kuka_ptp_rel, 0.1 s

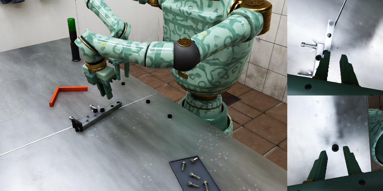R joints 112 46 -126 138 -130 77 -18, 342 -191 43, 0 0 -100, -100 0 0, 34. L joints 91 4 -81 64 130 -120 113, 530 -8 103, -23 -5 -97, -21 98 0, 22. Torso joints 238. Base. Camera 951 760 613, -52 -68 -51, -79 61 0

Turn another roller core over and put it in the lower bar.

R: PTP_REL {A1 0.00, A2 0.06, A3 -0.03, A4 -0.01, A5 0.00, A6 -0.03, A7 -0.05}
L: PTP_REL {A1 -0.04, A2 2.38, A3 -0.13, A4 2.36, A5 0.92, A6 2.70, A7 5.37}
